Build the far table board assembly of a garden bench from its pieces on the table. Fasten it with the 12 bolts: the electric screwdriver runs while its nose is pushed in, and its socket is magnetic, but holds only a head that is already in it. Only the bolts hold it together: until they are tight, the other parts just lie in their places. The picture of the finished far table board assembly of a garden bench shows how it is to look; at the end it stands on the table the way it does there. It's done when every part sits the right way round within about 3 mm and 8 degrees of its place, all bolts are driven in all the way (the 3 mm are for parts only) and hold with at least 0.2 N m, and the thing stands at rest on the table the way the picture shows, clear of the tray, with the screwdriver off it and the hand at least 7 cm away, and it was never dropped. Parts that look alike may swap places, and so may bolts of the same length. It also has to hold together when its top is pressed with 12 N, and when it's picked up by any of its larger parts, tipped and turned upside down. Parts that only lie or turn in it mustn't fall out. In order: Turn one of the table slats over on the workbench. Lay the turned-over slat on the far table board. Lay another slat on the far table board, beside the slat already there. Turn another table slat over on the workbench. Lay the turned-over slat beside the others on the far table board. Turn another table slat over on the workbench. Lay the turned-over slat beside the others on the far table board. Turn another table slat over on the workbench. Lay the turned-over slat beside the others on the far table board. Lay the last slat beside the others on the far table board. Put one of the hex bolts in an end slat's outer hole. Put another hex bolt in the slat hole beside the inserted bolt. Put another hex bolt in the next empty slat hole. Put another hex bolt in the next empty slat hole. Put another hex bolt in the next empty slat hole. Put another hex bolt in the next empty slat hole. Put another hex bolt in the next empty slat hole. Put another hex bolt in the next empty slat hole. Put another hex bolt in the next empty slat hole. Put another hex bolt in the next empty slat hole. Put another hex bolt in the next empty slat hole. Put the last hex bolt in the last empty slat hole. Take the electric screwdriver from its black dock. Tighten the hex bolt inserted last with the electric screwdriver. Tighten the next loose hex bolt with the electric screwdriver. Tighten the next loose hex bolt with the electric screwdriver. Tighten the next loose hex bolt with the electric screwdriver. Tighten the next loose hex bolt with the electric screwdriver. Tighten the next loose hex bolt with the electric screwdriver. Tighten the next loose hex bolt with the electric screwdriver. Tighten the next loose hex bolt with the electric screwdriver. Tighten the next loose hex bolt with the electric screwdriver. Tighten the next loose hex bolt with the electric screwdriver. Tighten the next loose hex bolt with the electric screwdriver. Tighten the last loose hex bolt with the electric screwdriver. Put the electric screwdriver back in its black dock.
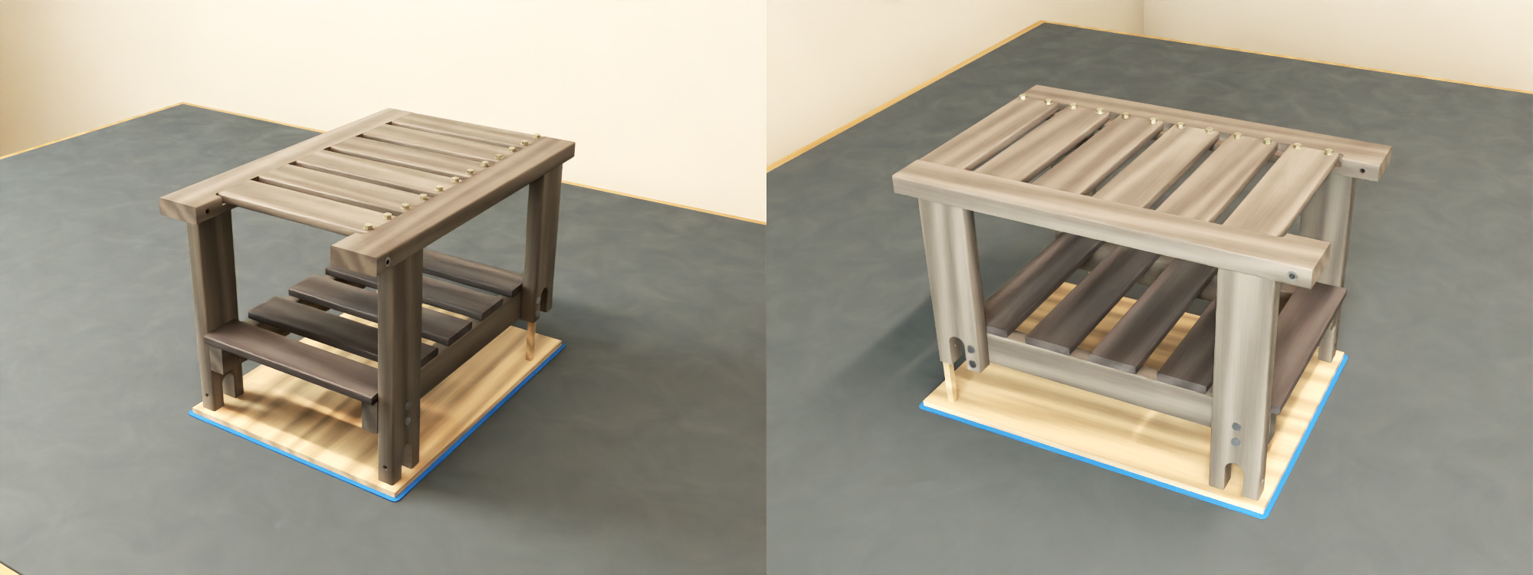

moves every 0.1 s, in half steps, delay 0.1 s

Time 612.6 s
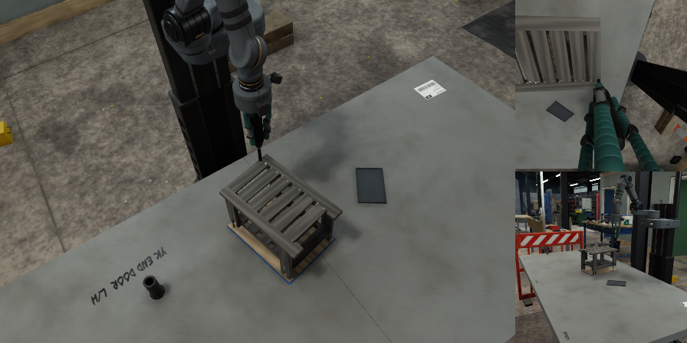C553 R483729454499600500400499507037e466603473

hold
hold
R500504500
R500506500
hold
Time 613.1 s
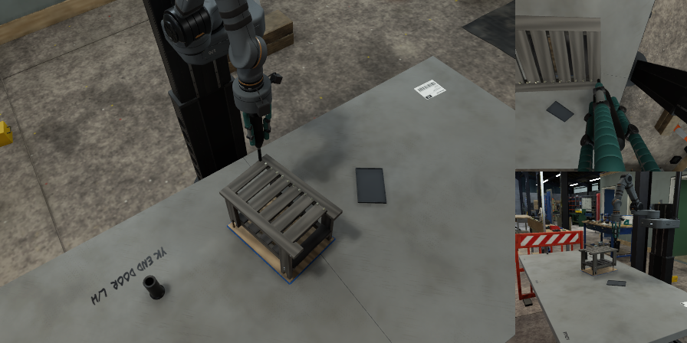C553 R483730454499600500400499507037e466603473

R500506500
hold
R500506500500502500500
hold
R500506500
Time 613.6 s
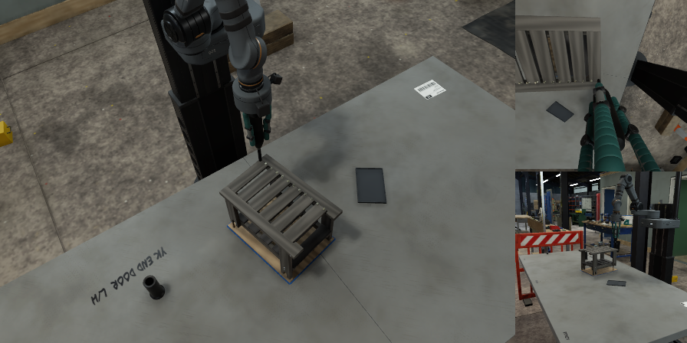C553 R483730454499600500400499508037e467603473

R500508500
hold
hold
hold
R500506500500502500500
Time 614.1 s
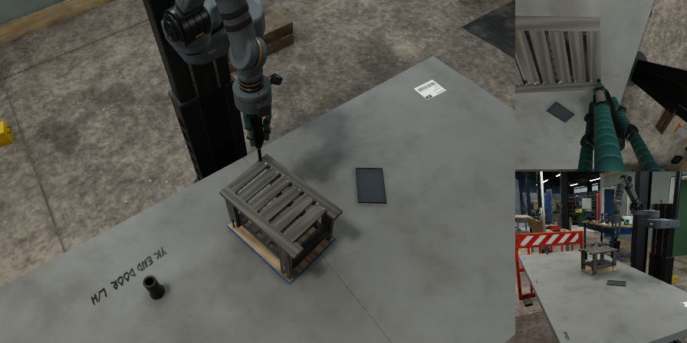C553 R483730454499600500400499508037e467603473

hold
R500508500
hold
hold
hold
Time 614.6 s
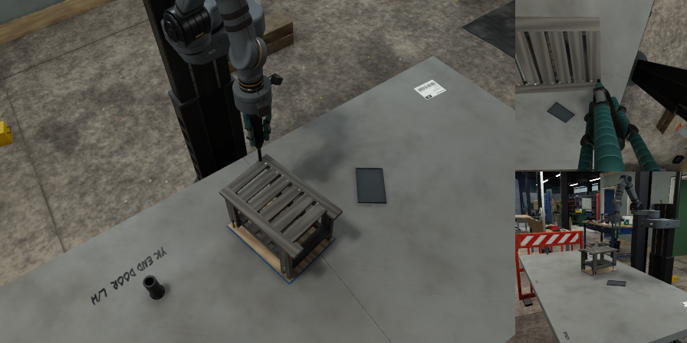C553 R483731454499600500400499508037e467603473

hold
hold
R500506500500502500500
hold
R500508500
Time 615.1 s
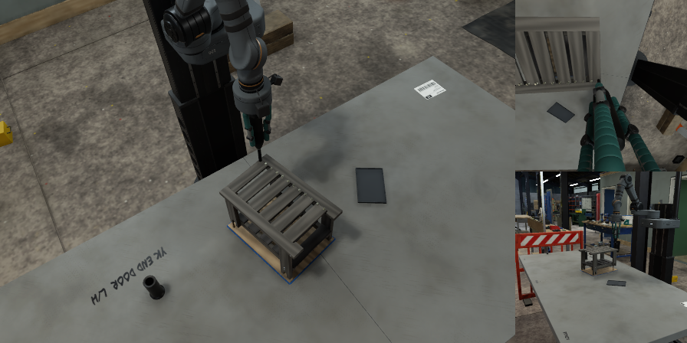C553 R483731454499600500400499509037e467603473

hold
hold
hold
hold
R500506500501502498500
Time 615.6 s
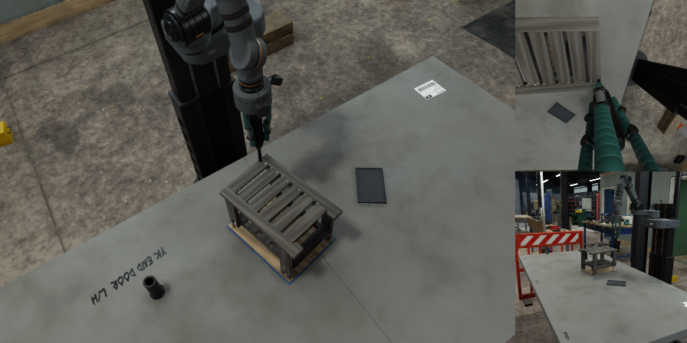C553 R483731454499600500400499509037e467604472

R500508500
R501498498500500500500
hold
hold
hold
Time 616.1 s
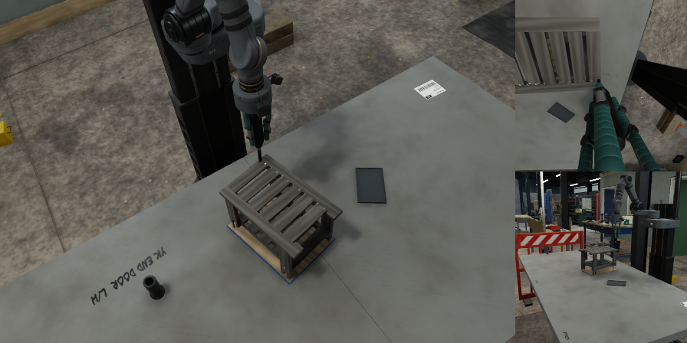C553 R483730454499600500400499509037e467603473

hold
hold
hold
hold
hold
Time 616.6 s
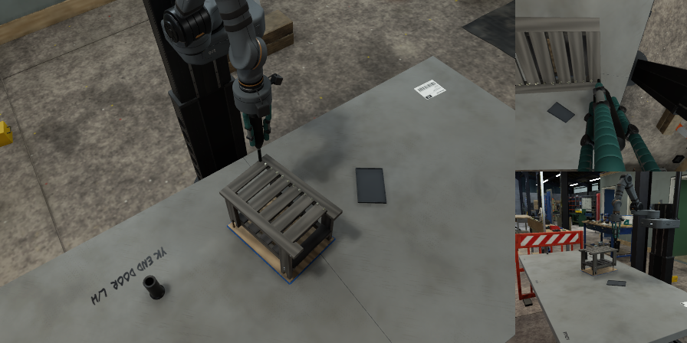C553 R483730454499600500400499509037e467603473

hold
hold
hold
hold
hold
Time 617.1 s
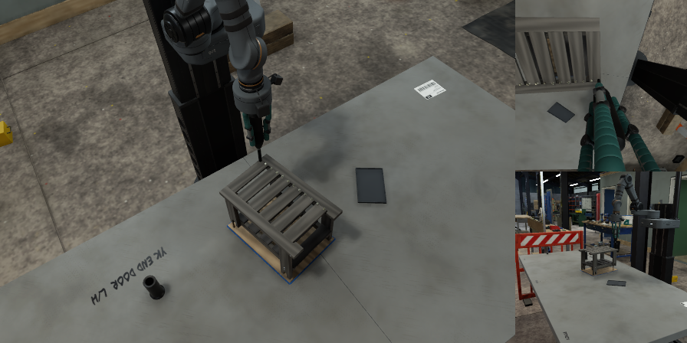C553 R483730454499600500400499509037e467603473

hold
hold
hold
hold
hold
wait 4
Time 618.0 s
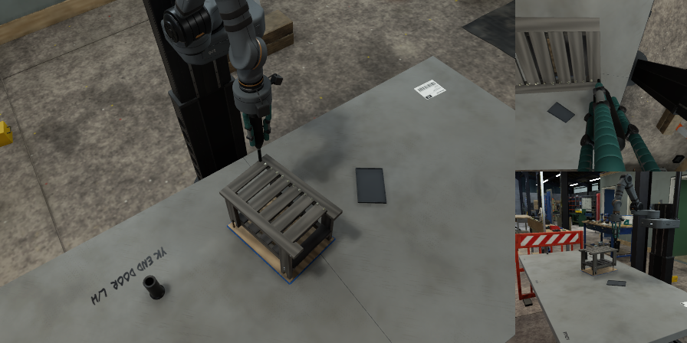C553 R483730454499600500400499509037e467603473

hold
hold
hold
hold
hold
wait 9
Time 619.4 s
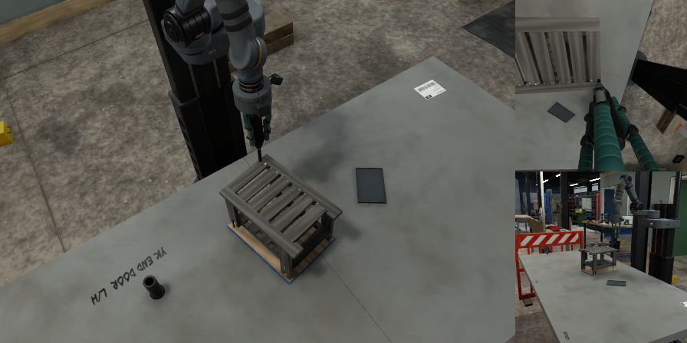C553 R483730454499600500400499509037e467603473

hold
hold
hold
hold
hold
hold
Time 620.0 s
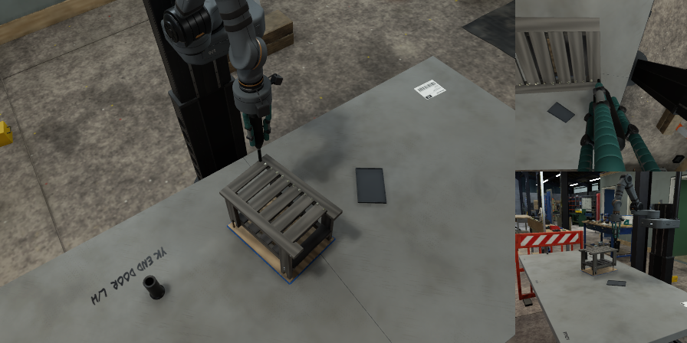C553 R483730454499600500400499509037e467603473

hold
hold
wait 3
R500498500
R500486500
R501480498
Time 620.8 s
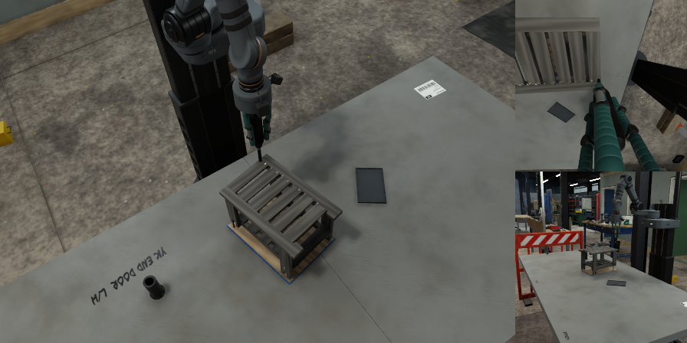C553 R483729454499600500400499509037e466603474

R505476494
R510482490
R514492485500498500500
R515498484
R512500484
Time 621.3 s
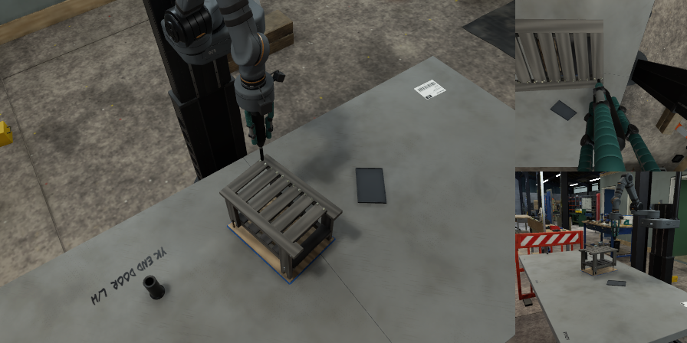C553 R486726451499600500400499508037e466602474

R507498491
R502498497500500497500
hold
hold
hold
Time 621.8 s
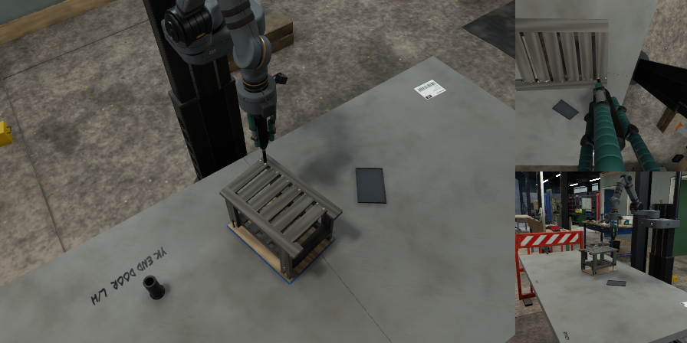C553 R487726450501600500400501508037e466602473

hold
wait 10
R500500500
R500502500
R500504500
R500506500
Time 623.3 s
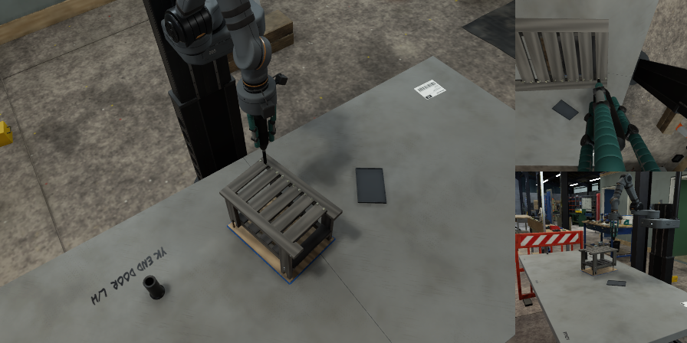C553 R487727449500600500400500508037e466603473

R499506502
R499506502
R499508502
hold
R500504500
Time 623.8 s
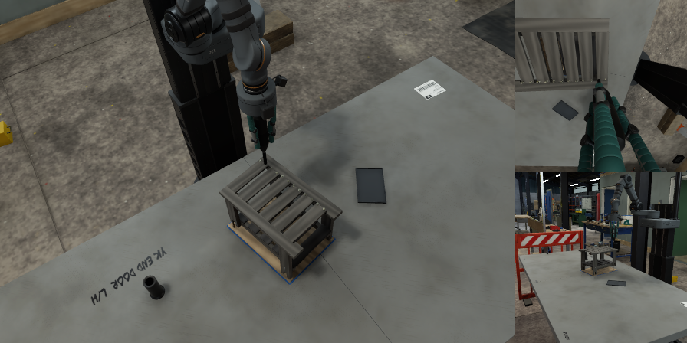C553 R486729450501600500400501508037e467604472

hold
R500504500
hold
R502504501
hold
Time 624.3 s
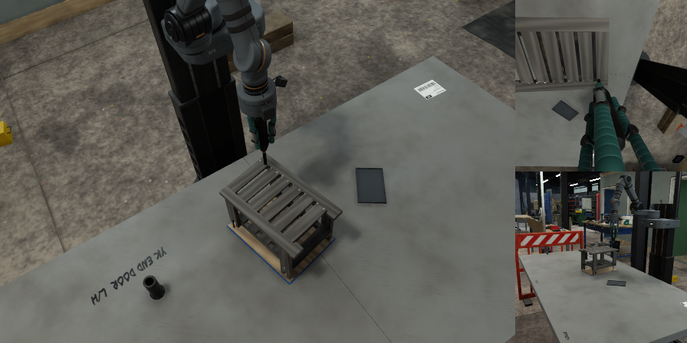C553 R487729450501600500400501508037e467604472

R502506501
hold
hold
hold
hold
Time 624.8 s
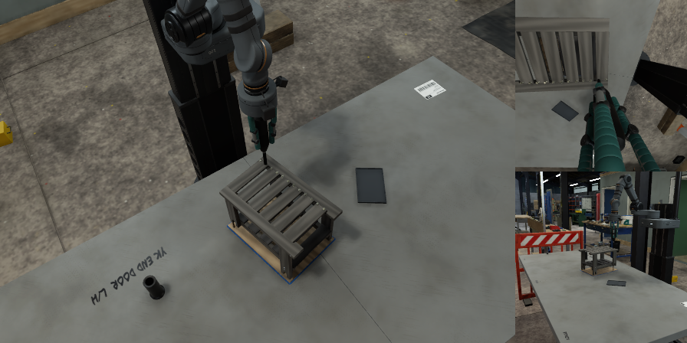C553 R487729450500600500400500508037e468604472

R500506500
hold
hold
hold
hold
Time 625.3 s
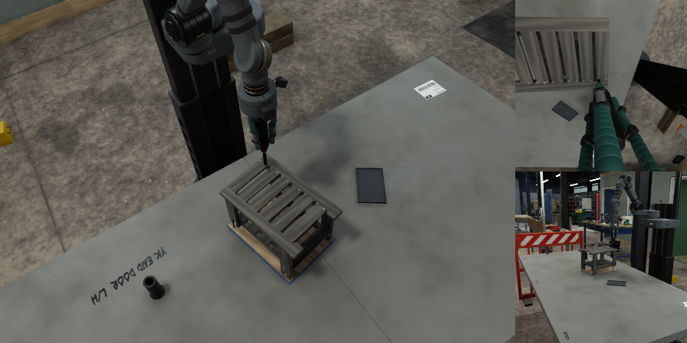C553 R487730450501600500400501508037e468604471

hold
hold
hold
R502506501
hold
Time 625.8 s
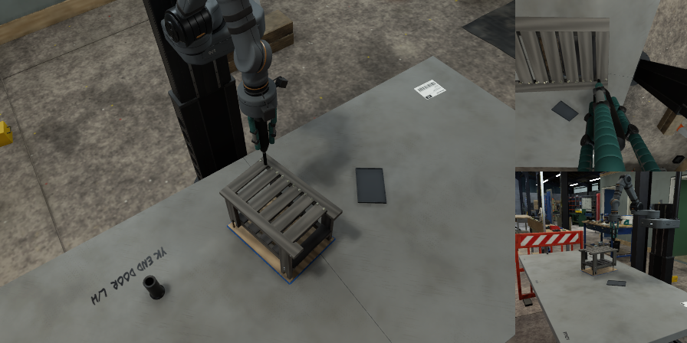C553 R487730450500600500400500508037e468604471

R500506500
R500506500
R500506500
hold
R502508501500502500500
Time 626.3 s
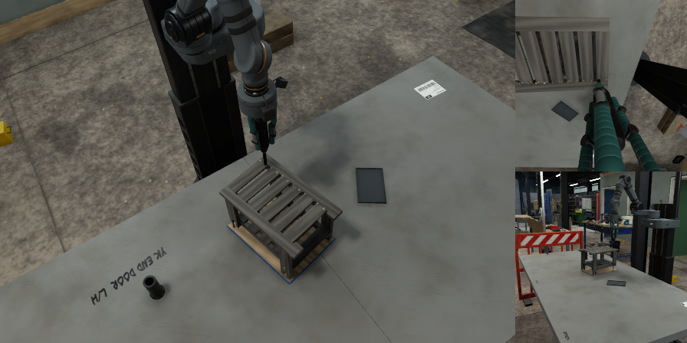C553 R487730450501600500400501508037e468604471

hold
hold
hold
hold
R500508500
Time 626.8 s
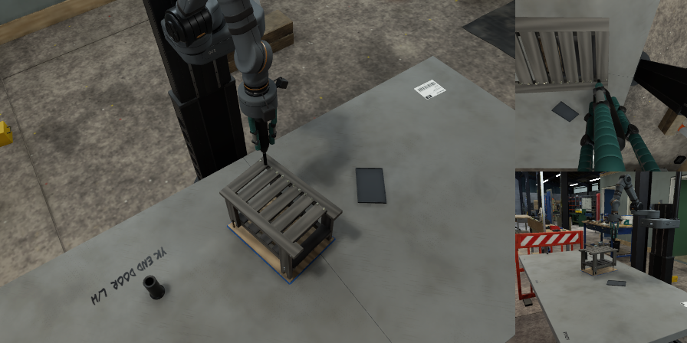C553 R487730450500600499400500508037e468604471

R500508500502502501500
hold
hold
hold
hold
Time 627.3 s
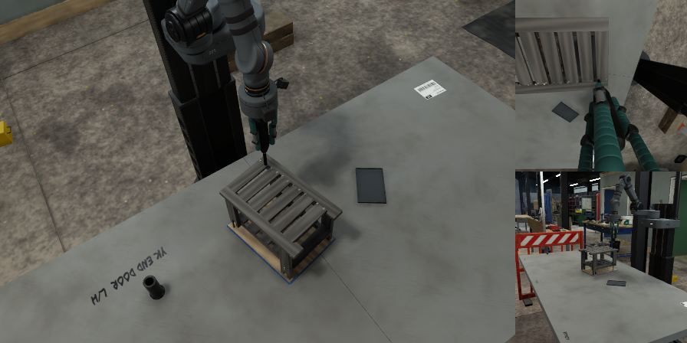C553 R487730450500600500400500509037e469605471

hold
hold
R500508500500502500500
hold
hold
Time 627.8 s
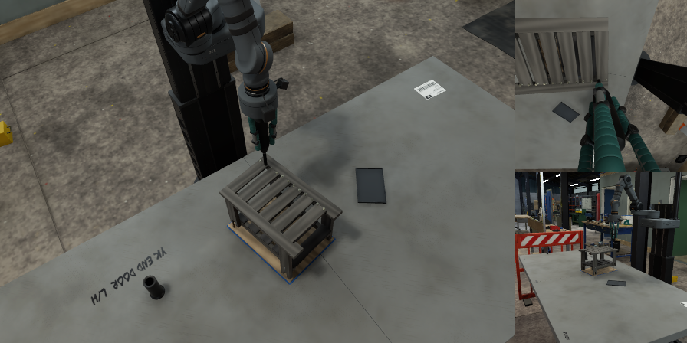C553 R487731450500600499401500510037e469605471

hold
hold
R500508500
hold
hold
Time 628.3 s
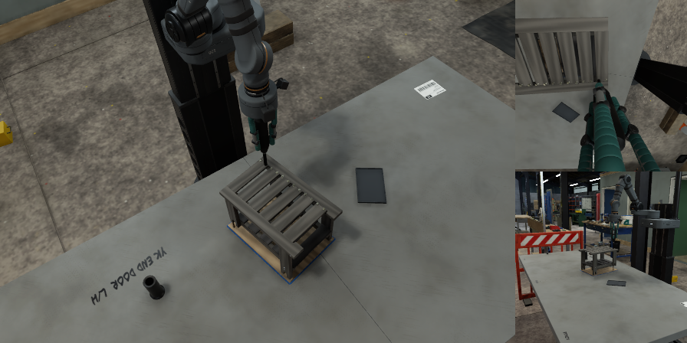C553 R487731450500600499401500510037e469605471

hold
R500508500502502501500
hold
hold
hold
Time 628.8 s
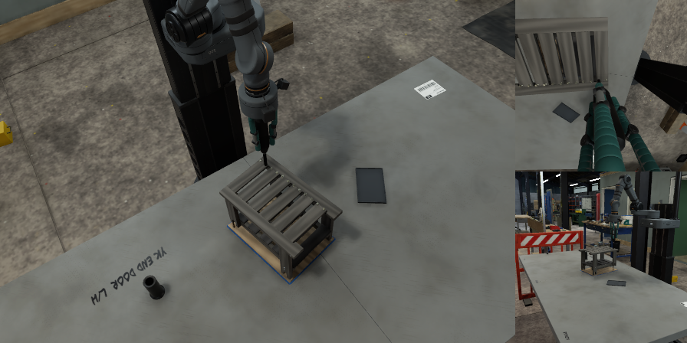C553 R487731450500600500401500511037e469605471

hold
R501498498500502500500
R501498498500500500500
hold
R500504500
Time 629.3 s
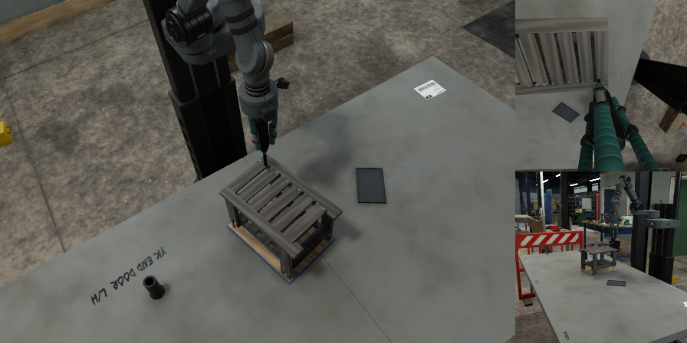C553 R487730450500600500401500510037e469605471

hold
hold
hold
hold
hold
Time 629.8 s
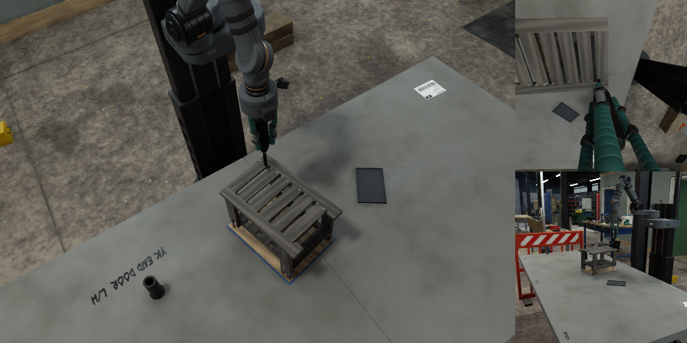C553 R487730450500600500401500510037e469605471

hold
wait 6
R500500500
R500488500
R501480498
R505476494
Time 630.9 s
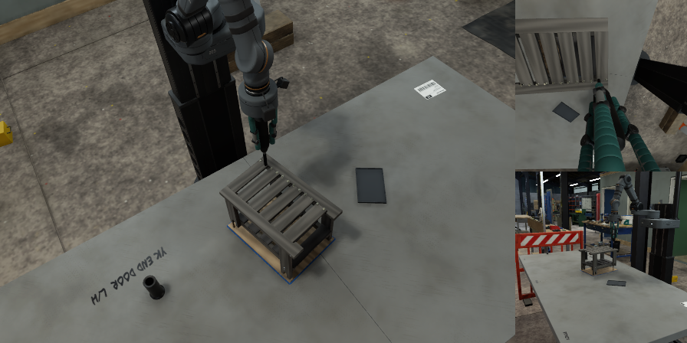C553 R487729449500600500401500510037e468603472

R509480489500498500500
R514490485500496500500
R518498483500496500500
R515500484500496500500
R511498489
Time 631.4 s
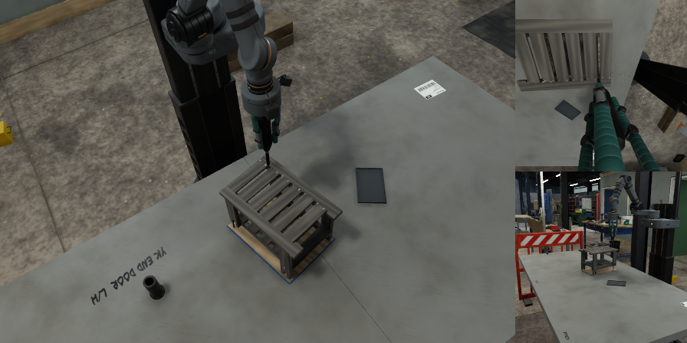C553 R490726446500600500400500508037e469604471

R504498495
R500498500498500499500
hold
hold
hold
